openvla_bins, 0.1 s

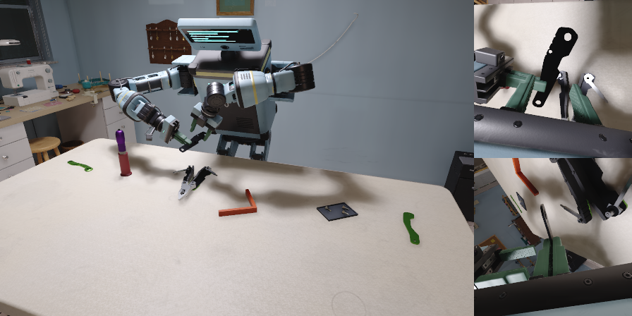R -202 -62 1279, 81 58 -6, -37 60 71, 2. L -153 -100 1258, -38 60 70, 82 57 -5, 55. Base. Camera 601, 0 -91 -40

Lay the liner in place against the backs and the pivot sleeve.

128 128 128 128 128 128 1 127 130 130 128 128 128 105 128 128 128
